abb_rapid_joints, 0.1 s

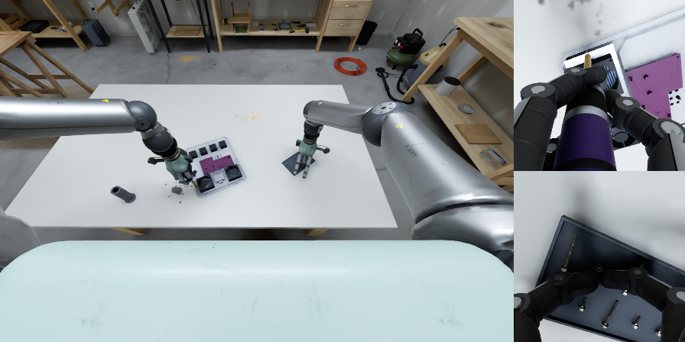R joints 77 14 -124 45 -61 16 -29, 607 -247 3, -11 -7 -99, -92 40 7, 0, tips 0 -10 128, 23 103 129, 0 8 131, -23 102 129. L joints 99 53 -124 114 -60 -8 -32, 463 279 134, 6 -3 -100, 100 0 6, 24, tips 0 11 144, 23 -3 147, 0 -31 146, -23 7 141. Torso joints 800. Base. Head 0 60. Camera 122 1 749, 50 0 -87, 0 -100 0
T_ROB_R: MoveAbsJ [77.4,14.5,-124.2,45.5,-60.8,15.9,-29.0], vmax, fine, tool0;
T_ROB_R: g_MoveTo 0.0;
T_ROB_R: Set_thumb [0.0,-9.9,128.2];
T_ROB_R: Set_index [23.0,102.7,129.1];
T_ROB_R: Set_middle [0.0,7.9,130.7];
T_ROB_R: Set_ring [-23.0,102.3,129.1];
T_ROB_L: MoveAbsJ [98.9,52.7,-123.6,114.2,-60.2,-8.0,-31.7], vmax, fine, tool0;
T_ROB_L: g_MoveTo 24.0;
T_ROB_L: Set_thumb [0.0,10.6,144.1];
T_ROB_L: Set_index [23.0,-3.1,146.6];
T_ROB_L: Set_middle [0.0,-31.2,145.9];
T_ROB_L: Set_ring [-23.0,6.9,140.7];
Set_torso [800.0];
Set_base [0.0,0.0,0.0];
Set_head [-0.1,60.1];

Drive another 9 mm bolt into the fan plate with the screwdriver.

T_ROB_R: MoveAbsJ [77.2,14.3,-124.3,45.1,-60.8,16.1,-29.2], vmax, fine, tool0;
T_ROB_R: Set_thumb [0.0,-7.0,129.4];
T_ROB_R: Set_index [23.0,101.9,129.2];
T_ROB_R: Set_middle [0.0,4.1,130.9];
T_ROB_R: Set_ring [-23.0,102.3,129.0];
T_ROB_L: MoveAbsJ [99.0,52.4,-123.4,114.3,-60.5,-7.8,-31.4], vmax, fine, tool0;
T_ROB_L: g_MoveTo 9.2;
T_ROB_L: Set_thumb [0.0,-8.6,133.9];
T_ROB_L: Set_index [23.0,-1.7,145.9];
T_ROB_L: Set_middle [0.0,-3.3,136.0];
T_ROB_L: Set_ring [-23.0,7.3,140.5];
Set_base [0.0,-0.1,0.0];
